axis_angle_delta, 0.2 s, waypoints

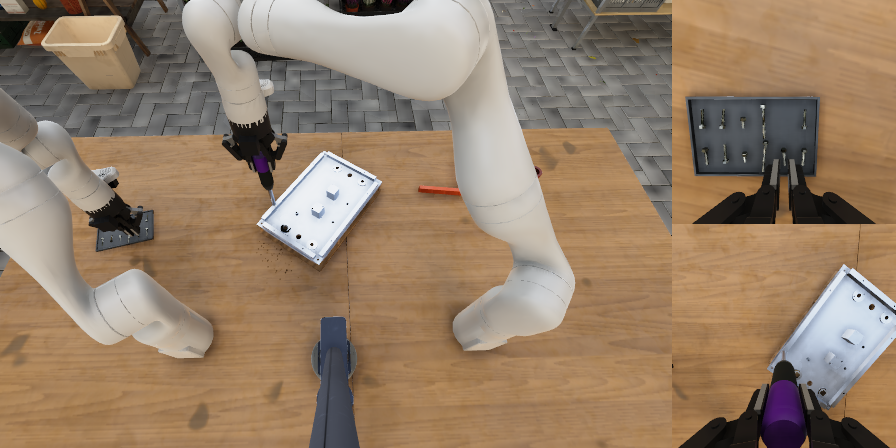R 388 152 235, -1 1 -100, 0 -100 -1, 31. L 333 531 44, -1 0 -100, 24 -97 0, 8. Camera -94 -2 808, 49 -1 -87, -2 -100 0

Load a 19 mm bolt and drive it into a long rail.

right position: 0.0 0.0 -0.9; rotation: -0.76 -0.64 0.12 0.8; gripper: 0.0
left gripper: 0.9
